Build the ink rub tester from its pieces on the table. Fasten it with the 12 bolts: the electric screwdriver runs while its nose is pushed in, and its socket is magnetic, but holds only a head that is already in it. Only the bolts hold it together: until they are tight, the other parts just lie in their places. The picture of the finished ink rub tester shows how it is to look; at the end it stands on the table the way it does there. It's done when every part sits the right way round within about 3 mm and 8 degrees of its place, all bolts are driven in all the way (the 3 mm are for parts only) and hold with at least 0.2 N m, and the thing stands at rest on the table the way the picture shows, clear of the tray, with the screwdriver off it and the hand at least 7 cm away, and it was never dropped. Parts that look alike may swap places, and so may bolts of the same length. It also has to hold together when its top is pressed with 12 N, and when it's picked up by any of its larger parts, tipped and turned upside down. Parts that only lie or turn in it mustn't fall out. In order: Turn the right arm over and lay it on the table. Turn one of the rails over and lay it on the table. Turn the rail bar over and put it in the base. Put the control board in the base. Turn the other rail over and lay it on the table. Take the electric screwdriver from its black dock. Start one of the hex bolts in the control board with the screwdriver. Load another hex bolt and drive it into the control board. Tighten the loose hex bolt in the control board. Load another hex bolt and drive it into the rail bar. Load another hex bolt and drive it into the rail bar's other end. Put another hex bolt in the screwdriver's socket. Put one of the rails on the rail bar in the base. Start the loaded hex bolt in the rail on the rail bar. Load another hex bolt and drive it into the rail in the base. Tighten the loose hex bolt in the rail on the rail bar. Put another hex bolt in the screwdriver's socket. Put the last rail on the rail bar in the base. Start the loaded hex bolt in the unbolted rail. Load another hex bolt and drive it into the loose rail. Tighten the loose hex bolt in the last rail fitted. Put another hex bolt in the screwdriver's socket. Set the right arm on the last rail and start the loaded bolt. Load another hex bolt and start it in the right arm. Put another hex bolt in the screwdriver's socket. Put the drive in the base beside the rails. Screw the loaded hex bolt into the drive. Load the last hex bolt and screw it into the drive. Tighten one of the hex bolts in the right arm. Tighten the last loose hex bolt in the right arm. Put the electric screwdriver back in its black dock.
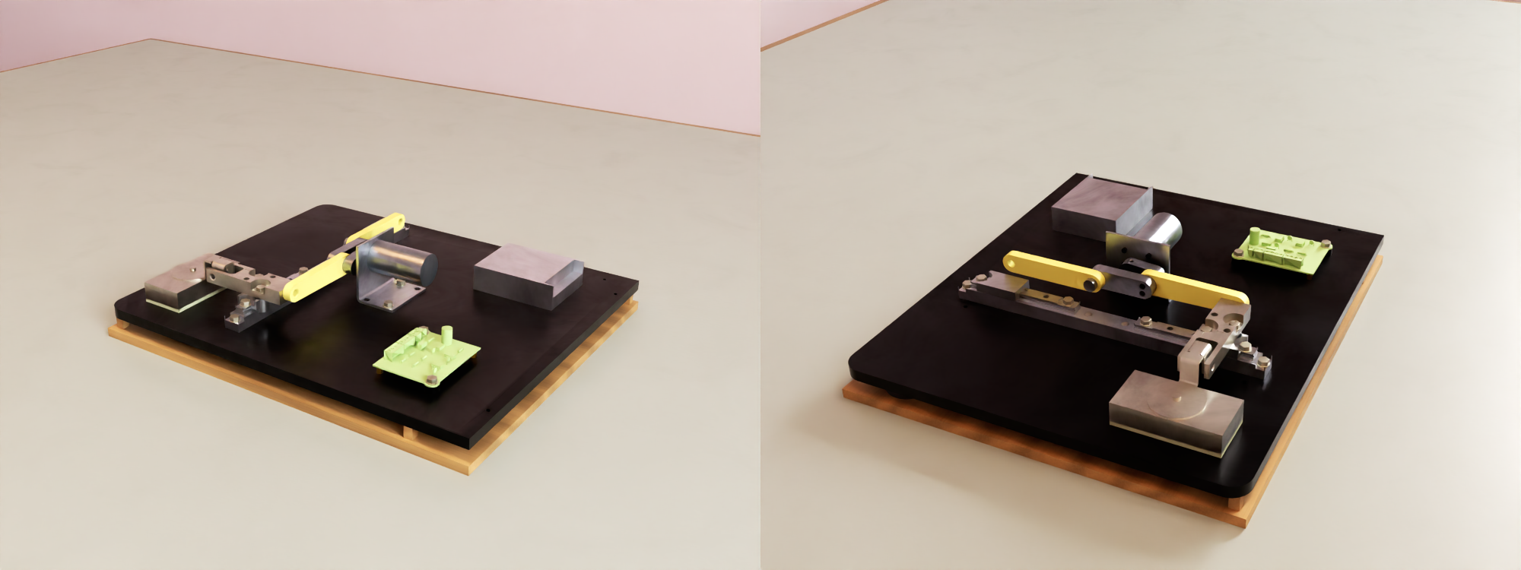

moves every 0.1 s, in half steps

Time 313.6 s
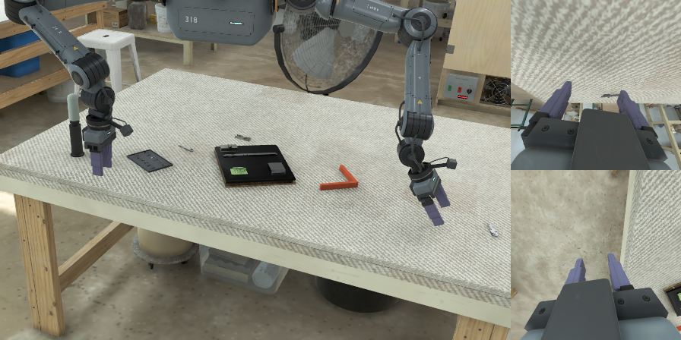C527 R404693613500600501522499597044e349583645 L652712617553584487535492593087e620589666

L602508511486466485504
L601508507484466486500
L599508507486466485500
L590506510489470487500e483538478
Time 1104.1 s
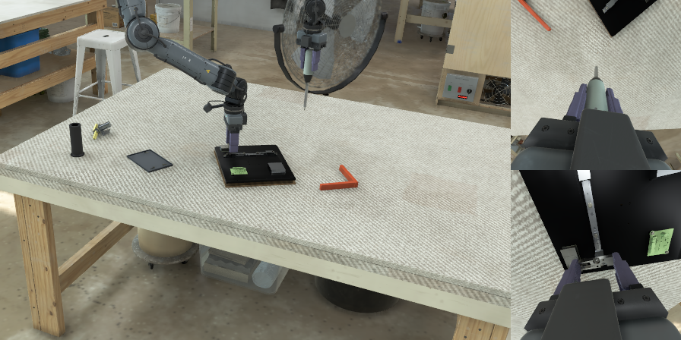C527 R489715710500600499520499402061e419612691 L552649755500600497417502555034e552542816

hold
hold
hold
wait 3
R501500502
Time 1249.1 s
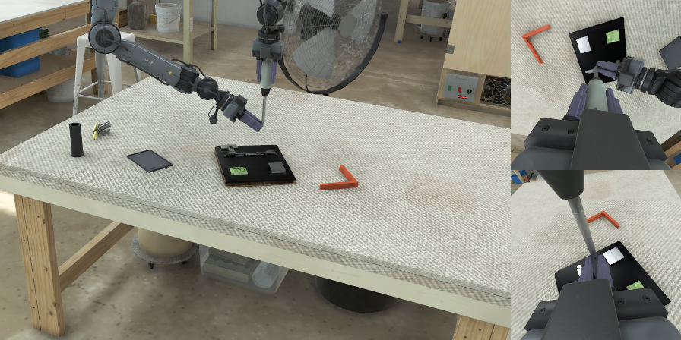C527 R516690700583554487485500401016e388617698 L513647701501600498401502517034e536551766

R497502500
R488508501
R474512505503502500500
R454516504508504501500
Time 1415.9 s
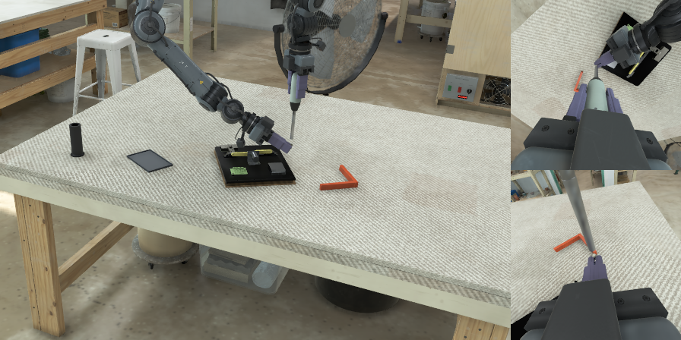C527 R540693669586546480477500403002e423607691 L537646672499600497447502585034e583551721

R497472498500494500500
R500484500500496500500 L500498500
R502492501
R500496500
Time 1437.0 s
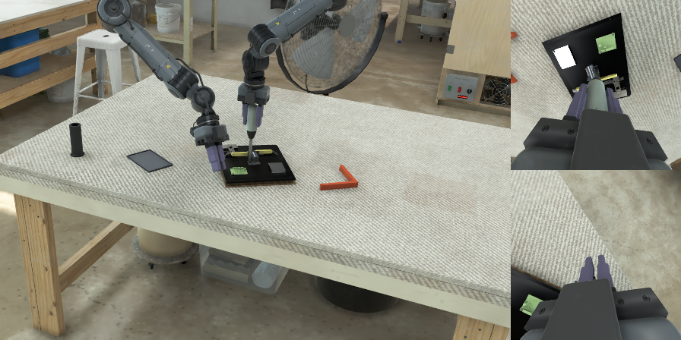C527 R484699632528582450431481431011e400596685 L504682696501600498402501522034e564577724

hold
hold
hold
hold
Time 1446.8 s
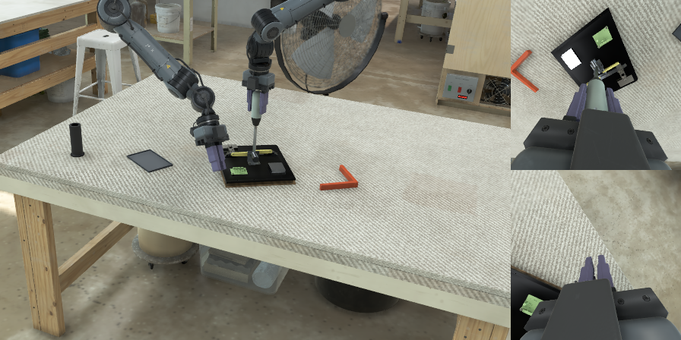C527 R484699632528582450431481431011e400596685 L508671699500600497414502551034e571569721

L518500513500552500500e513478494
L517500510500546500500
L512498507500532500500
L506498506500520500500
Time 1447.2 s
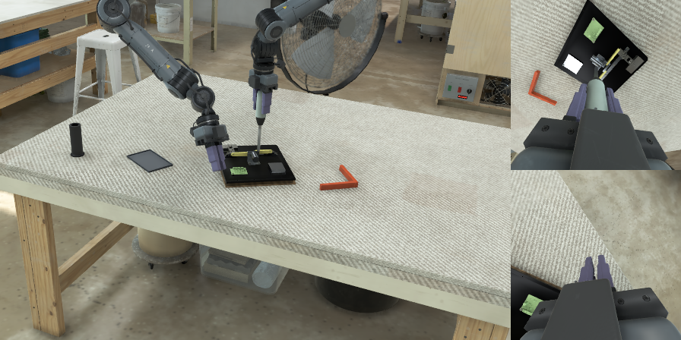C527 R484699632528582449431481431011e400596685 L512672702499600497436502576034e573565721

L502498504
hold
L500498500500500500500
hold
hold
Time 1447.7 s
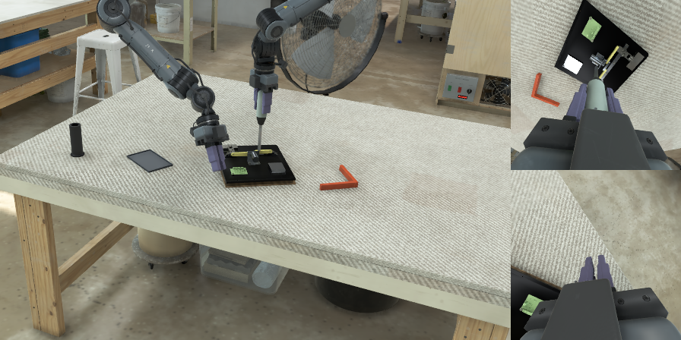C527 R484699632528582450431481431011e400596685 L512672703499600497439502579034e574564721

hold
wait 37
L500504500
L501516498
L501528498
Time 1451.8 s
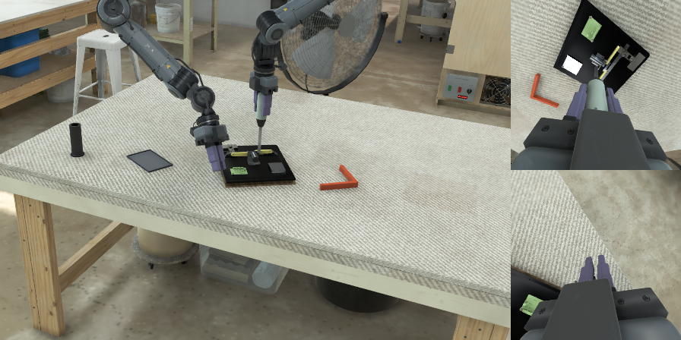C527 R484699632528582450431481431011e400596685 L512674703499600497439502579034e573566721

L498534499
L498530499
L502520501
L504508500
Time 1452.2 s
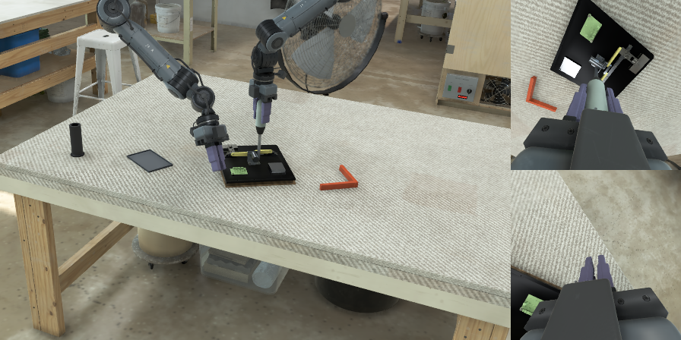C527 R484699632528582450431481431011e400596685 L512680703499600497439502579034e571570722

hold
L500498500
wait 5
L500500500
L501502498
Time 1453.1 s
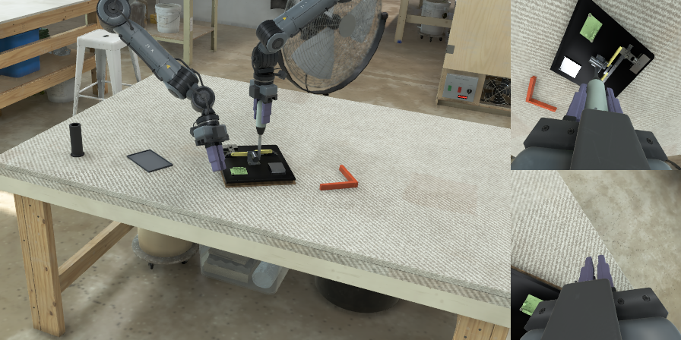C527 R484699632528582450431481431011e400596685 L512681703499600497439502579034e571570722

L501504498
L500504500
L500504500
L500504500e495496497
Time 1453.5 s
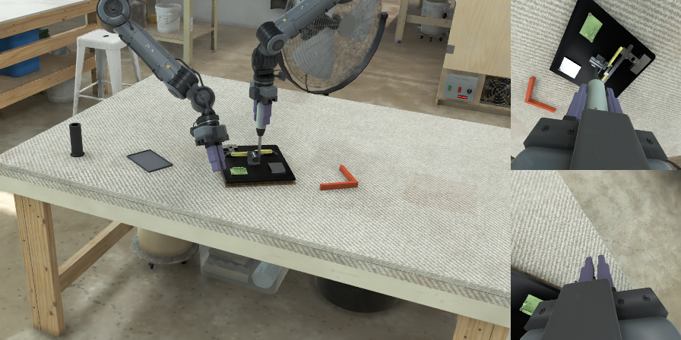C527 R484699632528582450431481431011e400596685 L512682703499600497439502579034e571571722

L500504500
L500506500
L500506500
L502506501
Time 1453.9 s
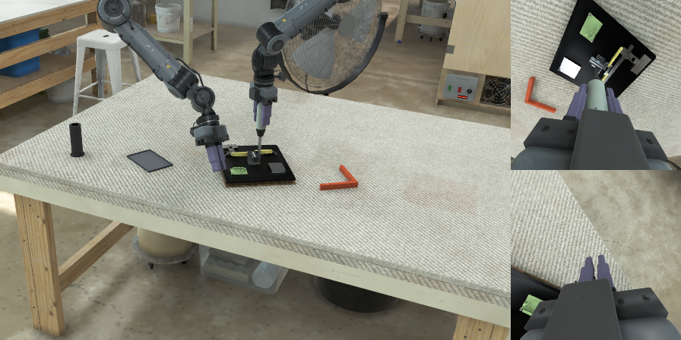C527 R484699632528582450431481431011e400596685 L512682703499600498439501579034e570570722

L502508501
L501508503
hold
L501506503
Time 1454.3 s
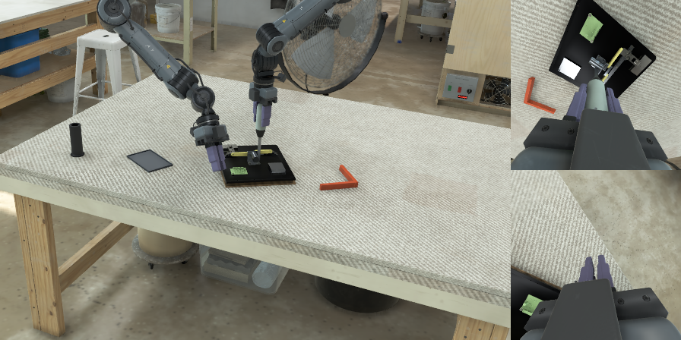C527 R484699632528582449431481431011e400596685 L512683703499600497438502578034e570570722

L501506503
hold
hold
hold
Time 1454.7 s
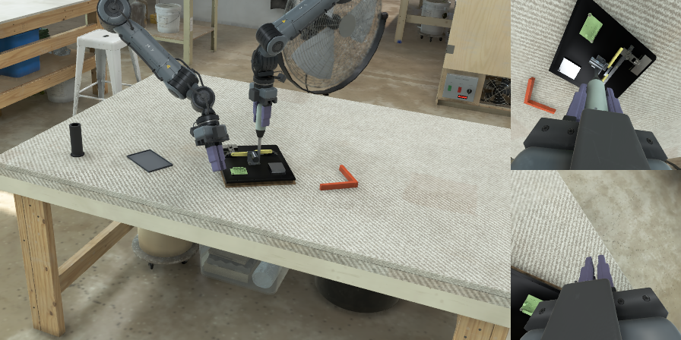C527 R484699632528582449431481431011e400596685 L512683703499600497439502579034e570570722

L499506502
hold
L499506502
L500508500
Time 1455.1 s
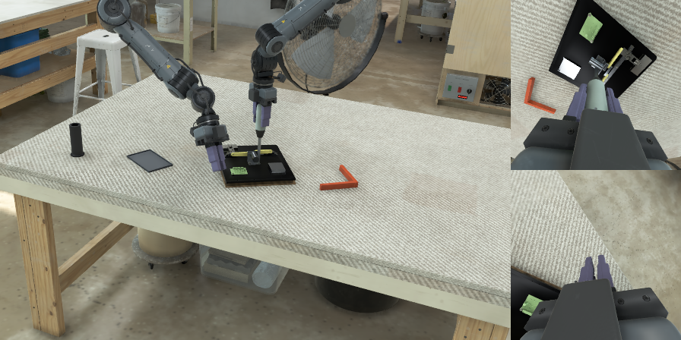C527 R484699632528582449431481431011e400596685 L512683703500600497439502579034e570571722

hold
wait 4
L502506501
hold
hold
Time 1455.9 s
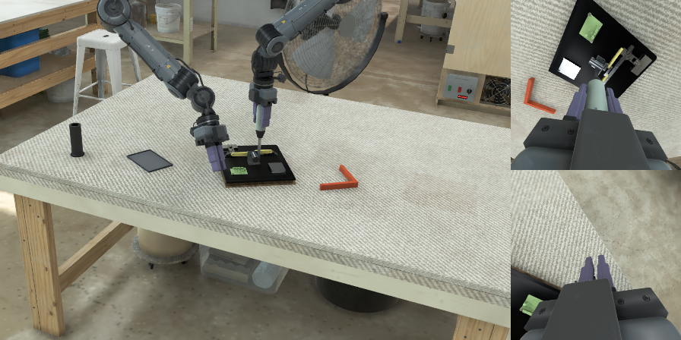C527 R484699632528582449431481431011e400596685 L512683702499600498439501579034e570571722

hold
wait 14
L502500501
L502492501
L502486501
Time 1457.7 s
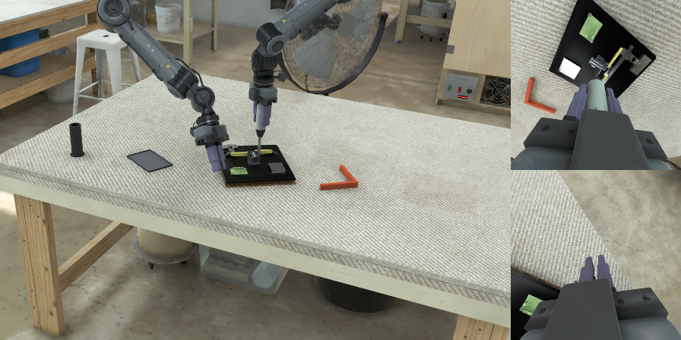C527 R484699632528582450431481431011e400596685 L512682703499600497439501579034e570570722

L499478502
L498462499
L499454497
L501456498
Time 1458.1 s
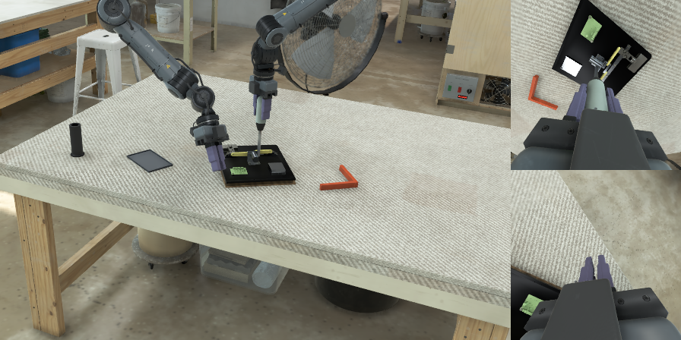C527 R484699632528582450431481431011e400596685 L512675703499600497439502579034e572567721

L503468499
L500482500
L500494500
hold
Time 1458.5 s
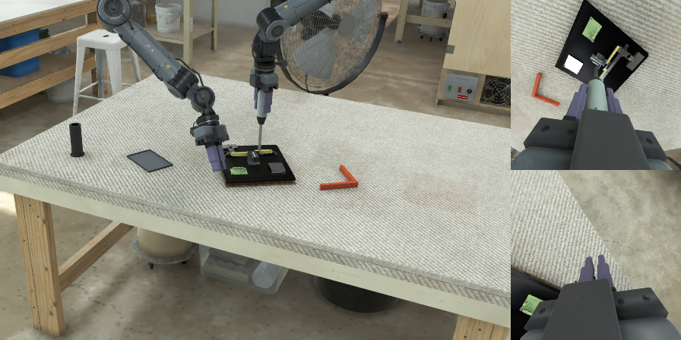C527 R484699632528582450431481431011e400596685 L512671703499600497439502579034e574564721

hold
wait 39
L496498500
L489496503500498500500
L474492508500494500500e482500492
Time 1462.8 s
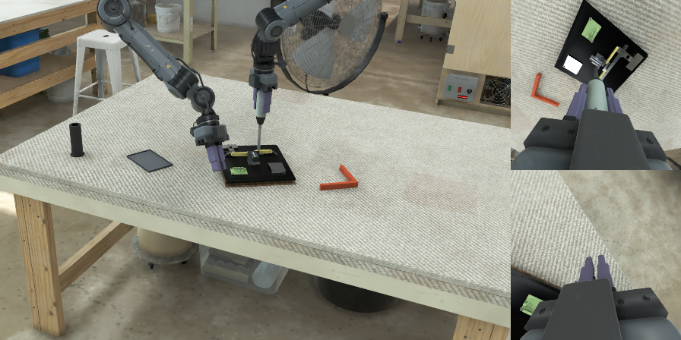C527 R484699632528582450431481431011e400596685 L511671703499600497438502579034e573565721

L458490513500492500500
L442488517500490500500
L426488520500486500500
L425488519500486500500
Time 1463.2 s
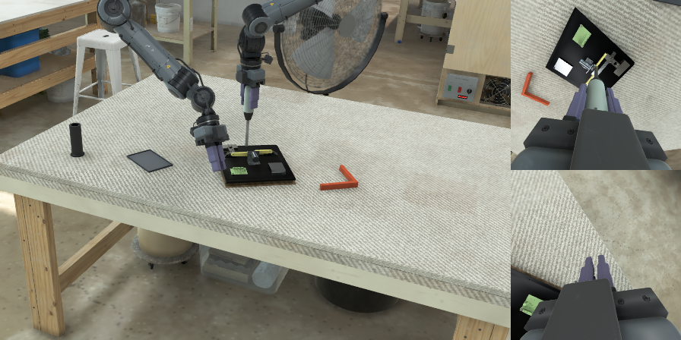C527 R484699632528582450431481431011e400596685 L499669706500600497432502573034e564567718

L435488516500488500500
L454490513500490500500
L470494508500494500500
L485496503
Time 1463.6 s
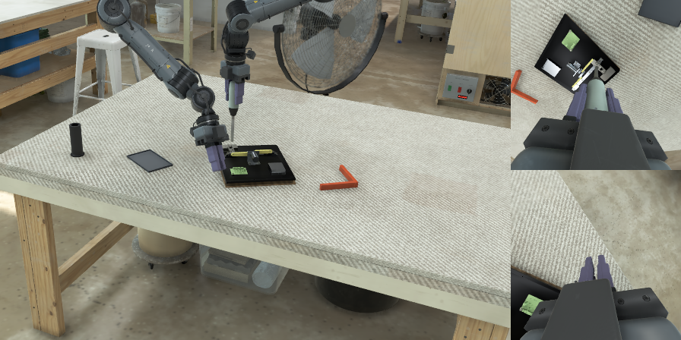C527 R484699632528582450431481431011e400596685 L488667709500600497427502568034e556570717

hold
L500498500
hold
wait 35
L501504498
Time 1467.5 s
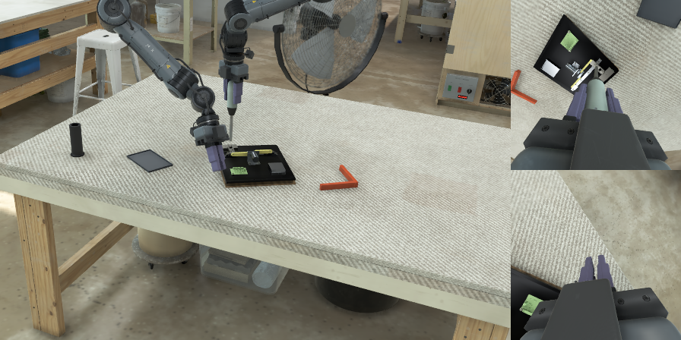C527 R484699632528582450431481431011e400596685 L487667709500600497427502568034e555570717

L504514498
L504526498e496506502
L501534498
L499530497
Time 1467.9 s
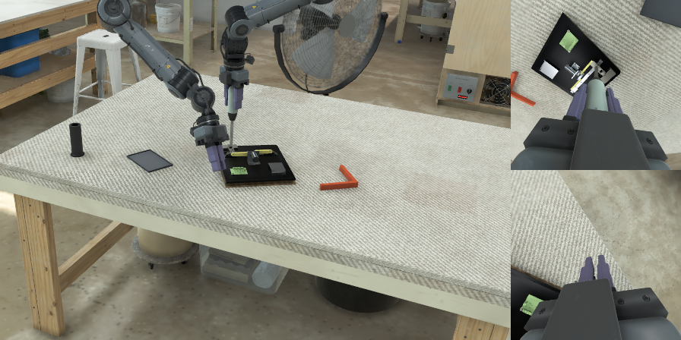C527 R484699632528582450431481431011e400596685 L488673709500600497427502568034e554572718

L498518499
L499508497
L499502497
hold
